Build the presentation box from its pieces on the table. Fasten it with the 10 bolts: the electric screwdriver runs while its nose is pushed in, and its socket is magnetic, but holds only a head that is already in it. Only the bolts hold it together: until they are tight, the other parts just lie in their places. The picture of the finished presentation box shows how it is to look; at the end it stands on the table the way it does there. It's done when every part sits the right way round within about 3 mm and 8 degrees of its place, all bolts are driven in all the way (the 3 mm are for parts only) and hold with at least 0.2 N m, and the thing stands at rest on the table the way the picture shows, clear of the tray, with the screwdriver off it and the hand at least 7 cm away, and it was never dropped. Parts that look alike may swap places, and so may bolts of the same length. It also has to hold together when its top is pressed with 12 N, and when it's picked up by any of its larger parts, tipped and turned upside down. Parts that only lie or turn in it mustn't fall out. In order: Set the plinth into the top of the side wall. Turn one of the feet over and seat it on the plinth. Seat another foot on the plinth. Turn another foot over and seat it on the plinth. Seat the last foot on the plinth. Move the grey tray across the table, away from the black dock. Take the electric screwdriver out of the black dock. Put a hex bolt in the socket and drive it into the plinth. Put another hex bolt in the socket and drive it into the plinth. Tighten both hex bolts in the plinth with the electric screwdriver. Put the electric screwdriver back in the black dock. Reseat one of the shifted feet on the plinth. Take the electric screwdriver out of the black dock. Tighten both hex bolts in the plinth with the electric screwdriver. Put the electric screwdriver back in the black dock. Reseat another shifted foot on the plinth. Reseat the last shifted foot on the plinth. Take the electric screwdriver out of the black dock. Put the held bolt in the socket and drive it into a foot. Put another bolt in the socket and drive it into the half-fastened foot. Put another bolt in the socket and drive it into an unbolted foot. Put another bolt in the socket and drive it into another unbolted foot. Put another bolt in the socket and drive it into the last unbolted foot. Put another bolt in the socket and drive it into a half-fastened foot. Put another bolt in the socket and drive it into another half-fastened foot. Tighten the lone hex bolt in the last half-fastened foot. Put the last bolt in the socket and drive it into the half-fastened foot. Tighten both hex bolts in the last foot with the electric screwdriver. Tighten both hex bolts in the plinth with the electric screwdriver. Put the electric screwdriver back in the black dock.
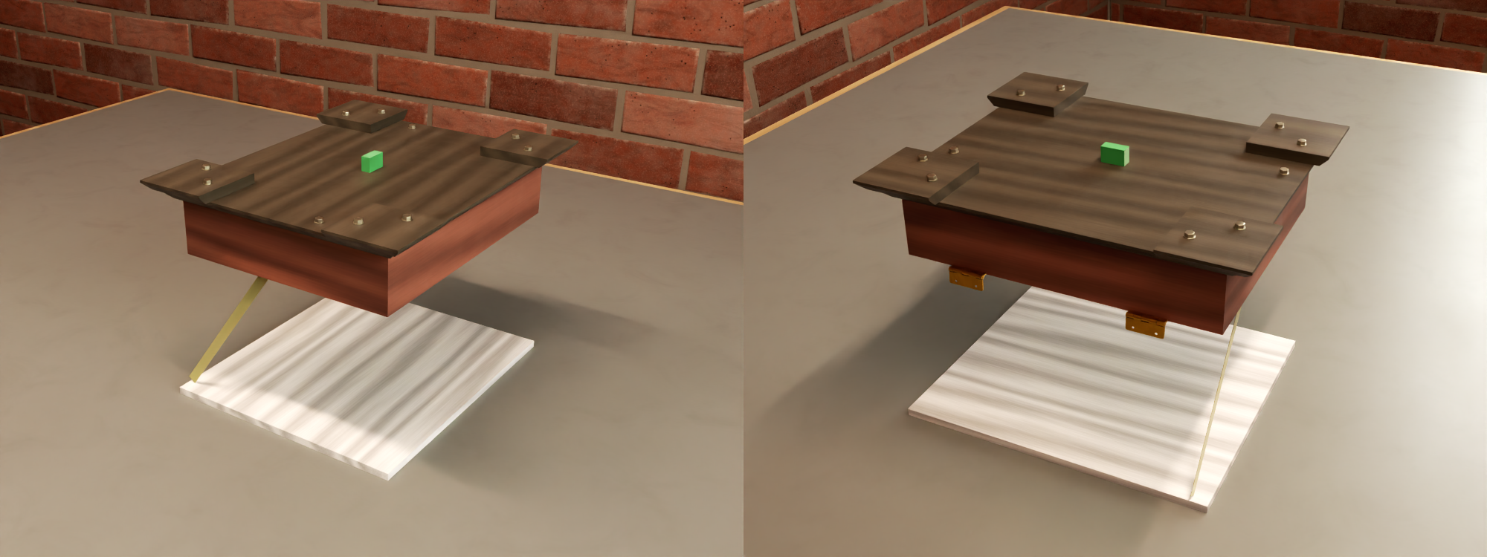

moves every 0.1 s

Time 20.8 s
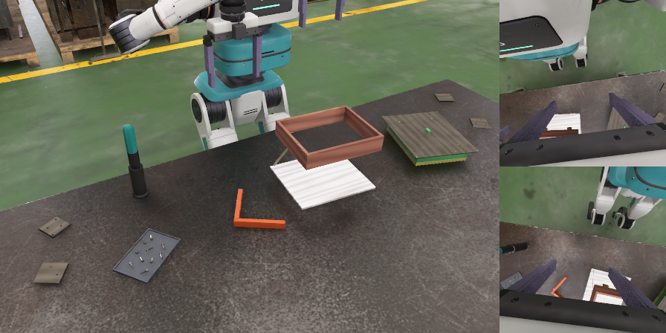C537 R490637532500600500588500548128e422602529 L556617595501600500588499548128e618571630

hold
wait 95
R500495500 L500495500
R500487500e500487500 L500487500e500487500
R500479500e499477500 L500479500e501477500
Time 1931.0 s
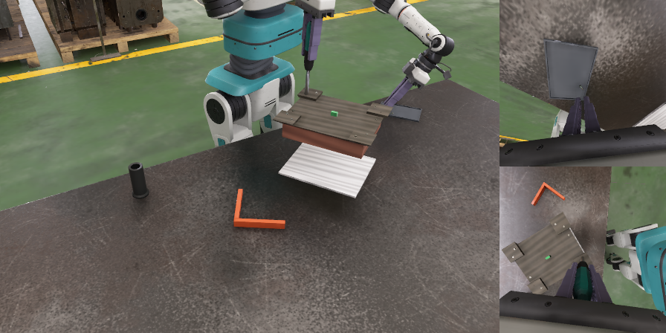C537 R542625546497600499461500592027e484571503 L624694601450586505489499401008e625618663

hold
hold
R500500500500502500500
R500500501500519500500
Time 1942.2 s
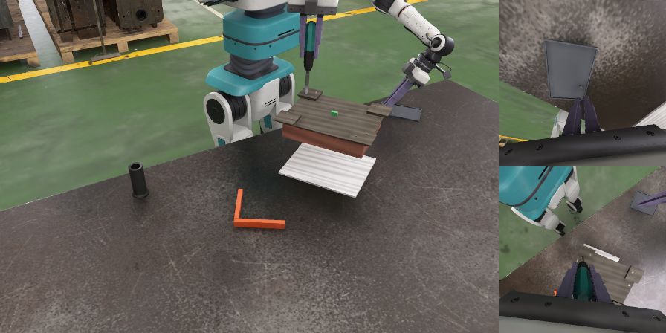C537 R543625547501600502597499476027e479563505 L624694601450586505489499401008e626618663

hold
hold
R499501500
hold
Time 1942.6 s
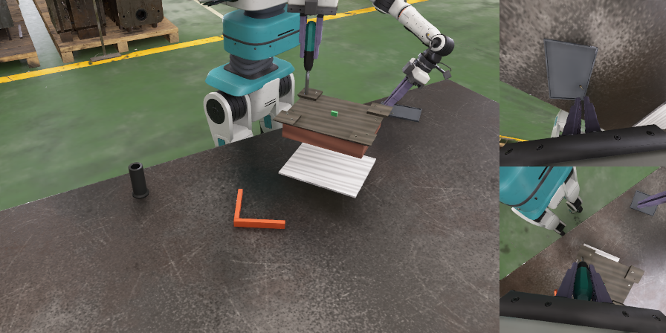C537 R543625547501600502597499476027e479563505 L624694601450586505489499401008e626618663

hold
hold
hold
hold
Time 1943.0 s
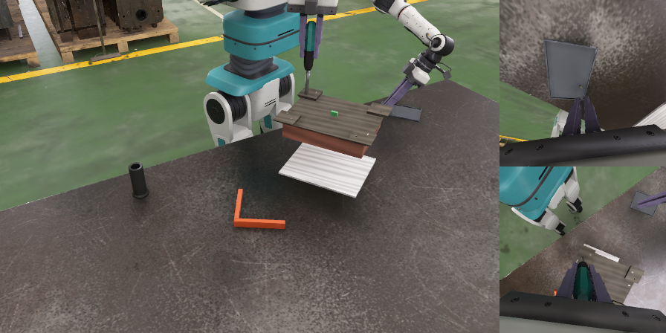C537 R543625547501600502597499476027e479563505 L624694601450586505489499401008e626618663

hold
hold
hold
hold
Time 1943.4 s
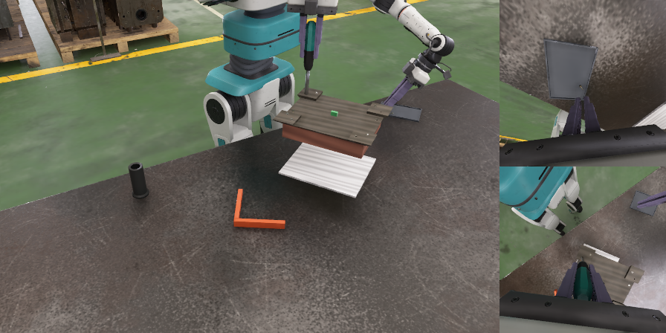C537 R543625547501600502597499476027e479563505 L624694601450586505489499401008e626618663

hold
hold
hold
hold
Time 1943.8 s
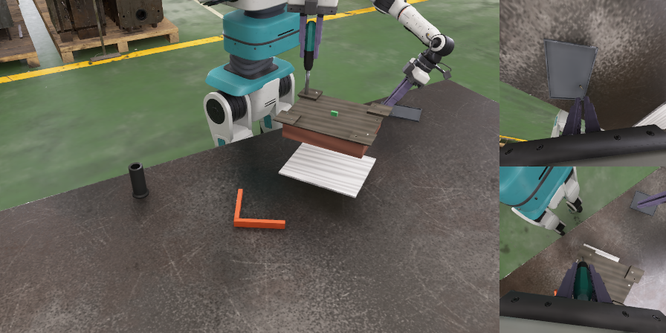C537 R543625547501600502597499476027e479563505 L624694601450586505489499401008e626618663

hold
hold
hold
R500500499
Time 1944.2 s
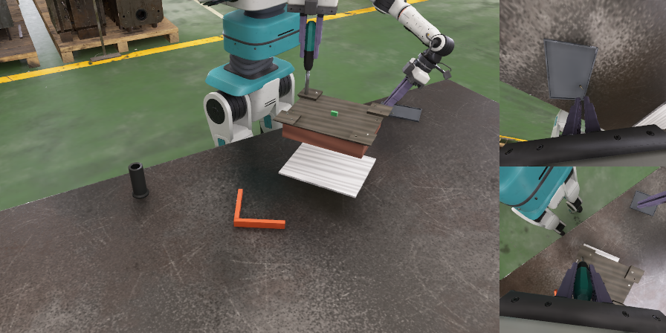C537 R543625547501600502597499476027e479563505 L624694601450586505489499401008e626618663

R500498500
R500497500
R500494500
R502492501500498500500e501494502
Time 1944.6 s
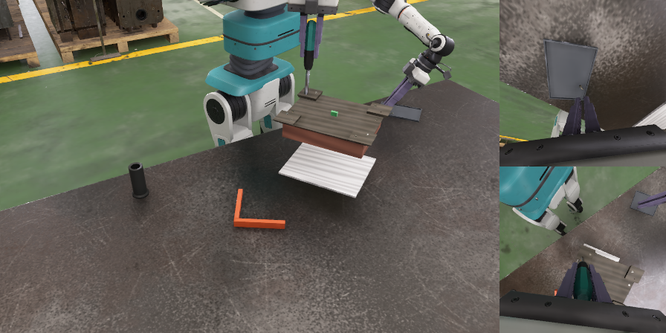C537 R543624547501600502597500476027e479563505 L624694601450586505489499401008e626618663

R506495502500494500500
R511499503500490500500
R515499505500486500500
R515499506500485500500
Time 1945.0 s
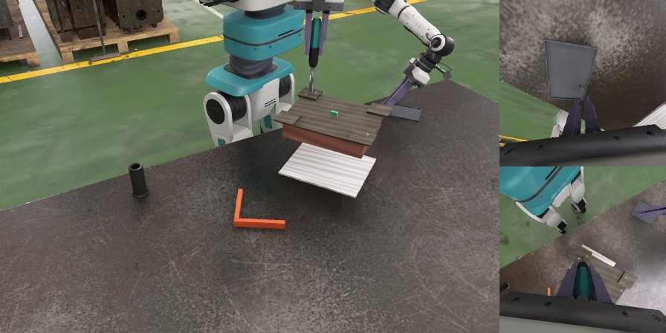C537 R547623548500600503600500491027e484562506 L624694601450586505489499401008e626618663

R511500504500489500500
R506501501500494499500
R503502500
hold
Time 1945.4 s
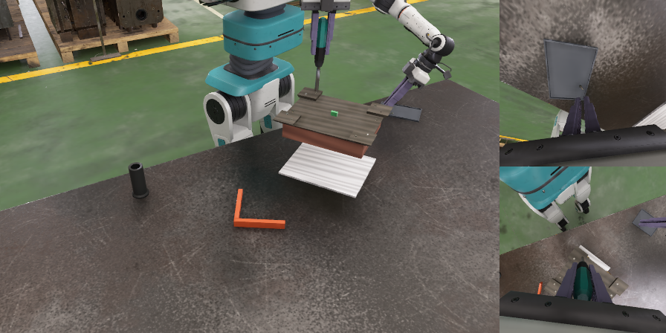C537 R551624549500600503600499502027e487563506 L624694601450586505489499401008e626618663

R500501500
hold
hold
hold
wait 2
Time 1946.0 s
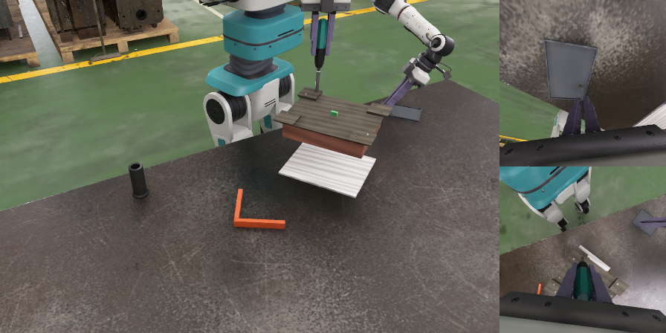C537 R551624549500600503600499502027e487563506 L624694601450586505489499401008e626618663

R500501499
R500502499500493500500
R499502500500482500500
R499502500500475500500e503502500
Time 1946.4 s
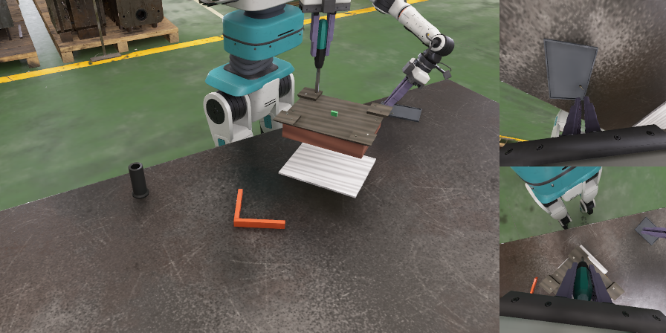C537 R550625549500600503598499519027e488564506 L624694601450586505489499401008e626618663

R500502500500473501500
R499502500500473500500
R499503499499473500500
R499502499500472500500
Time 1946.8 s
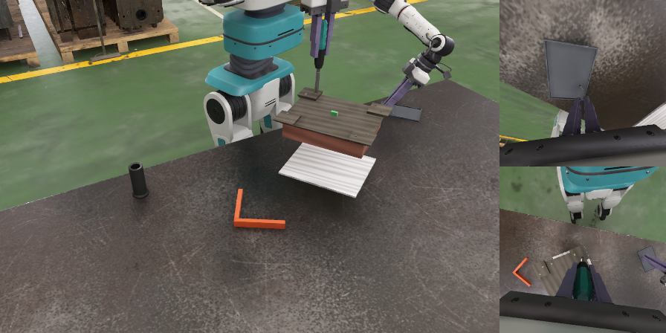C537 R550625549499600502582500557027e489566505 L624694601450586505489499401008e625618663

R500501499500472500500
R500501499500473500500e501502500
R500502499500473500500
R500502499500472500500
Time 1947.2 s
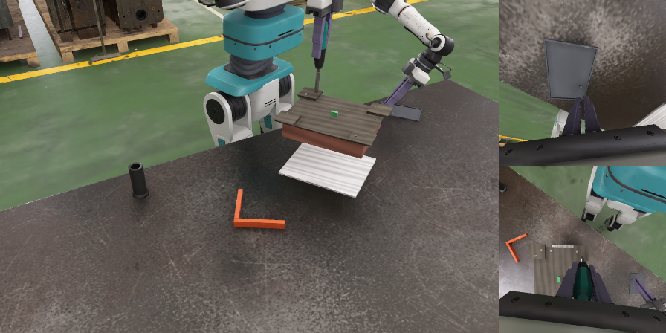C537 R550625549498600502552500586027e490567505 L624694601450586505489499401008e626618663

R500501500499472500500
R500502500499475500500
R500502499500478500500
R499502499500485500500
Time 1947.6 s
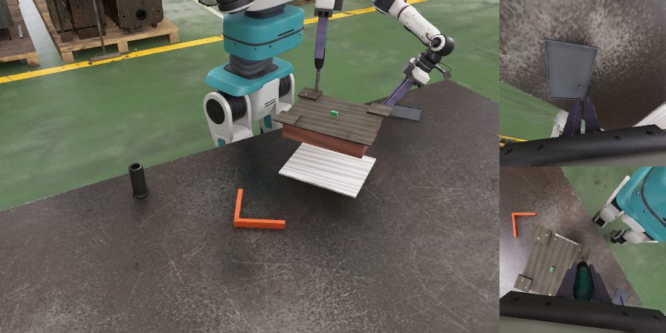C537 R550625549497600501518500598027e491569505 L624694601450586505489499401008e626618663

hold
R500502500500498500500
hold
hold
hold
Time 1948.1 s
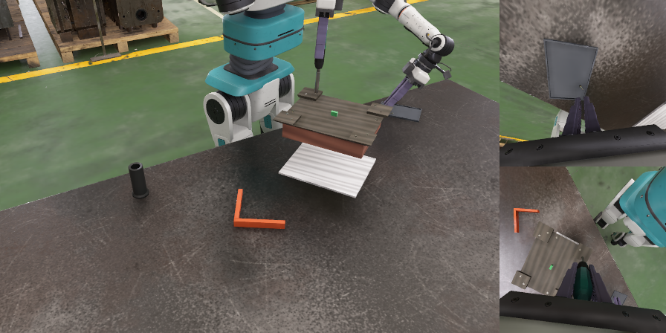C537 R550625549497600501515500599027e491570505 L624694601450586505489499401008e626618663

hold
R500501500
R500500500
R500498500
hold
R500497500
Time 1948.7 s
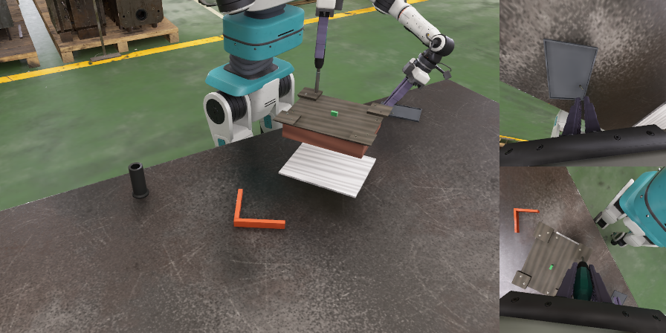C537 R550624549497600501515500599027e491569505 L624694601450586505489499401008e626618663

hold
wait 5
R501500501
R501501501500504500500
R500502501500514500500e498496500
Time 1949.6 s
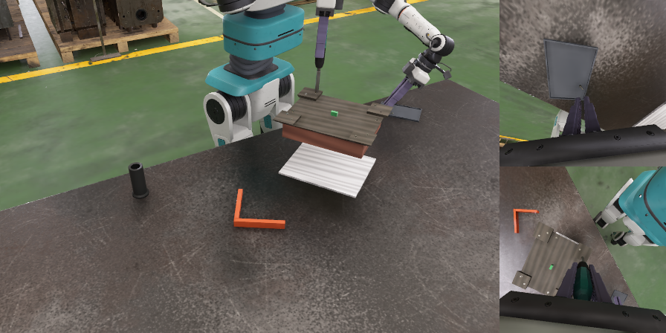C537 R550624549497600501518500598027e491569505 L624694601450586505489499401008e626618663

R500502500500523500500
R499502500500527500500
R499501501500527500500
R499501501500527500500
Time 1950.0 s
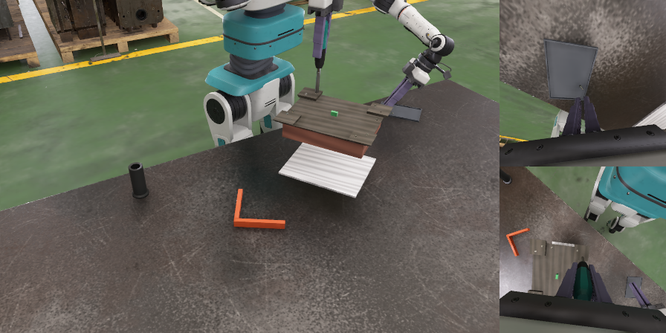C537 R550625549498600501553500585027e490567505 L624694601450586505489499401008e625618663

R500502501500527500500e497495500
R500502500501527500500
R501501500501527500500
R501501500501527500500
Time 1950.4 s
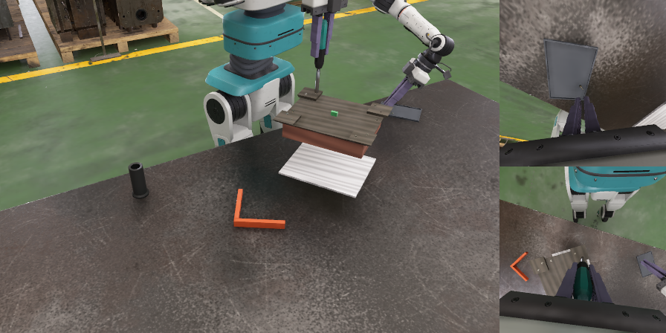C537 R550625549499600502583500556027e489565505 L624694601450586505489499401008e625618663

R502501501500527500500
R501502501500527500500e498494501
R501502501500526500500
R500501500500523500500
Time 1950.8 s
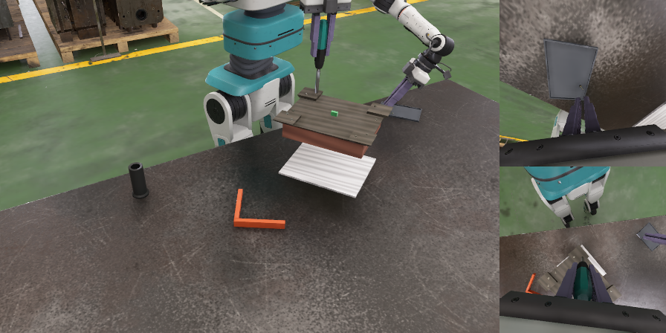C537 R551625549499600502598500518027e488563506 L624694601450586505489499401008e625618663

R499502500500517499500
R499502500500509500500
hold
hold
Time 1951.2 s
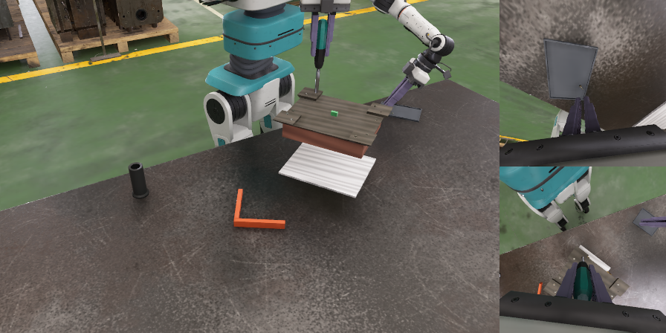C537 R550625549500600502600500501027e488563506 L624694601450586505489499401008e625618663

hold
hold
hold
R499501500
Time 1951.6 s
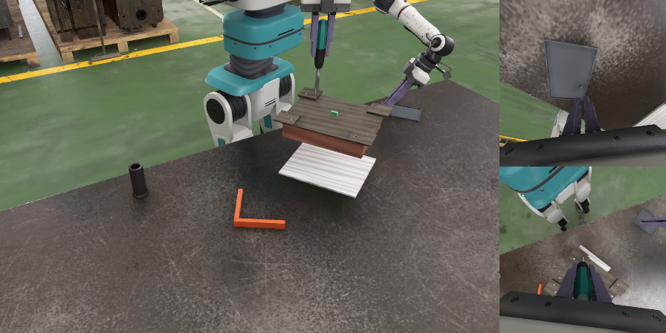C537 R551625549500600502600500501027e488563506 L624694601450586505489499401008e625618663

R499500500
R498499499
R498498499
R499498500
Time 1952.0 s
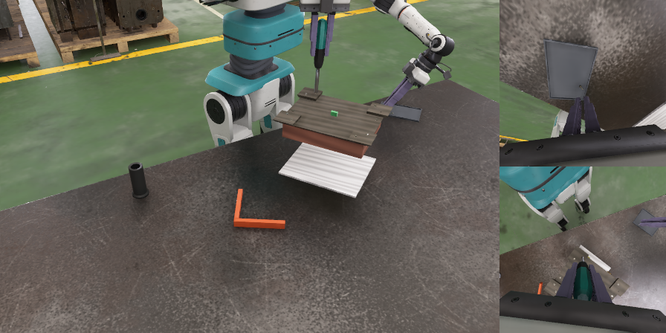C537 R550625549500600502600500502027e487563506 L624694601450586505489499401008e625618663

hold
R501498500
hold
hold
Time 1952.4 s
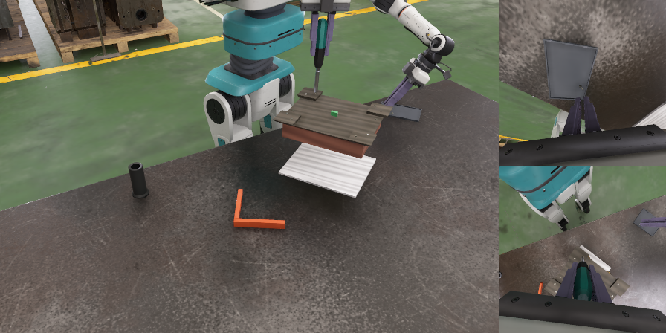C537 R550624549500600502600500502027e488562506 L624694601450586505489499401008e625618663

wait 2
R500500500
R501501500500499500500
R501502500500491500500
R500502501500480500500
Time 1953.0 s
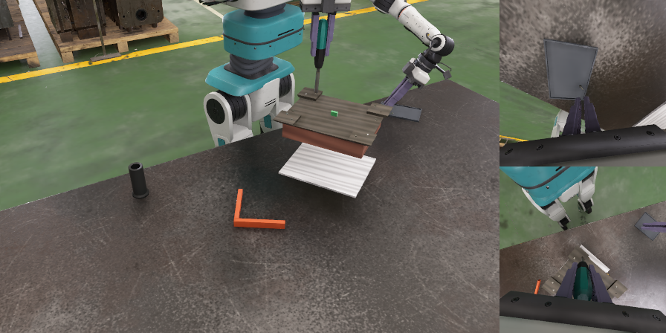C537 R550625549499600502599500512027e488563506 L624694601450586505489499401008e625618663

R499502501500474500500
R499501501501472500500e500504499
R498501501501472500500
R498500500500473500500
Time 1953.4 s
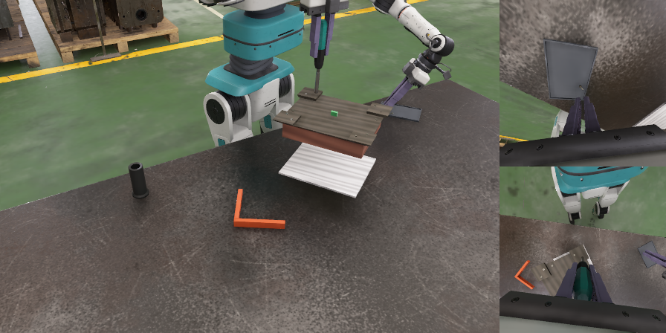C537 R550625549499600502586500552027e489565506 L624694601450586505489499401008e626618663

R499500500500473500500
R499500499500473501500
R500500499500473501500e503502500
R500499500500473501500
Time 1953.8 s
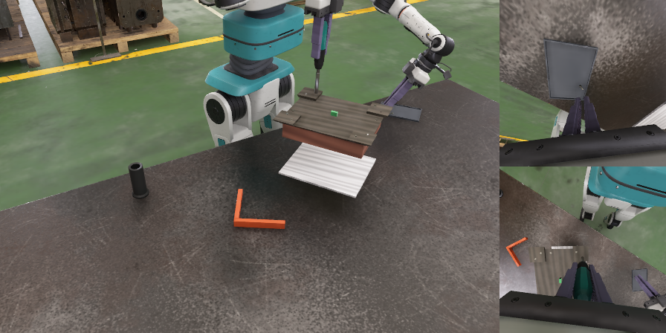C537 R550625549498600501557500582027e489567505 L624694601450586505489499401008e626618663

R500499500500473500500
R500499501500473500500
R500499501500476500500
R500499501501480500500
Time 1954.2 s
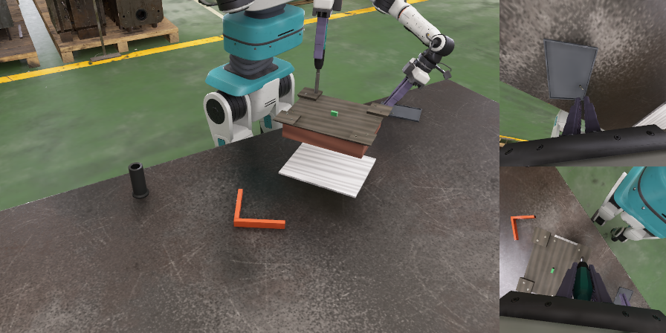C537 R550625549498600500522501597027e491569505 L624694601450586505489499401008e626618663

R499499500501488500500
hold
hold
hold
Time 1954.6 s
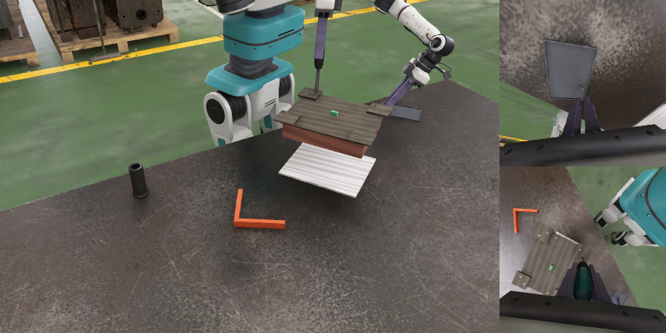C537 R550625549498600500516500599027e491570505 L624694601450586505489499401008e626618663

hold
hold
hold
hold
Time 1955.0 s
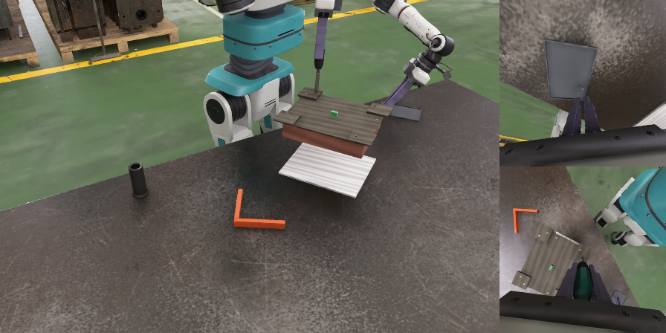C537 R550625549498600500516500599027e491570505 L624694601450586505489499401008e626618663

hold
hold
hold
hold
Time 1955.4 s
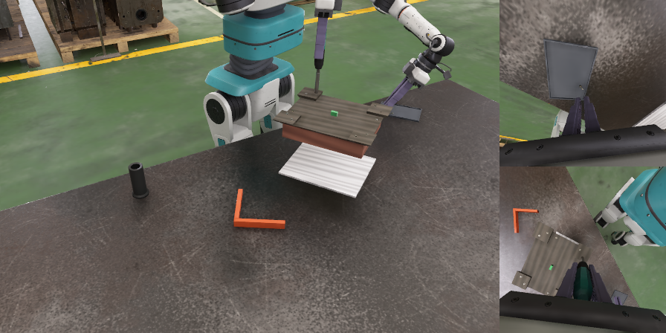C537 R550625549498600500516500599027e491570505 L624694601450586505489499401008e626618663

hold
hold
hold
hold
